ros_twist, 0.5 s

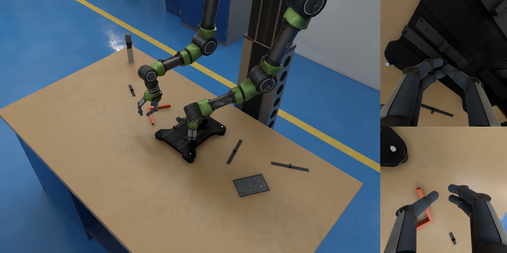R 503 -297 102, 40 -18 -90, 71 -56 43, 18, tips 0 -18 145, 12 17 146, -12 17 146. L 421 -30 54, 6 1 -100, -80 -60 -5, 0, tips 0 6 145, 12 -9 146, -12 -2 144. Base. Camera 1302 764 1330, -52 -48 -71, -69 72 2

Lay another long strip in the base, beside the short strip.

right_twist: {linear: {x: 0.000, y: 0.000, z: 0.000}, angular: {x: 0.00, y: 0.00, z: 0.00}}
right_gripper: {position: 0.019}
right_thumb: {thumb_x: 0.000, thumb_y: 0.000, thumb_z: 0.000}
right_index: {index_x: 0.000, index_y: 0.000, index_z: 0.000}
right_middle: {middle_x: 0.000, middle_y: 0.000, middle_z: 0.000}
left_twist: {linear: {x: 0.001, y: 0.000, z: -0.006}, angular: {x: 0.00, y: 0.00, z: 0.00}}
left_gripper: {position: 0.000}
left_thumb: {thumb_x: 0.000, thumb_y: 0.000, thumb_z: 0.000}
left_index: {index_x: 0.000, index_y: 0.000, index_z: 0.000}
left_middle: {middle_x: 0.000, middle_y: 0.000, middle_z: 0.000}
cmd_vel: {linear: {x: 0.000, y: 0.000}, angular: {z: 0.000}}
